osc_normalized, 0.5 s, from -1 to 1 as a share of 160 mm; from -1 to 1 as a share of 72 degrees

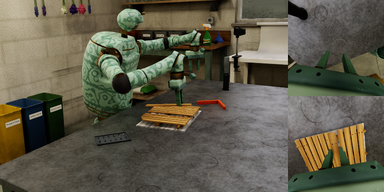R 514 -324 858, 8 -1 -100, -18 -98 0, 21. L 520 328 904, 0 0 -100, -86 -50 0, 42. Base. Camera 737 -1828 1314, -25 93 -26, 97 25 -4

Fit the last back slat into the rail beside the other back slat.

[0.006, -0.002, -0.163, 0.000, 0.000, 0.000, 0.70, 0.000, 0.000, 0.000, 0.000, 0.000, 0.000, 0.24, 0.000, 0.000, 0.000]
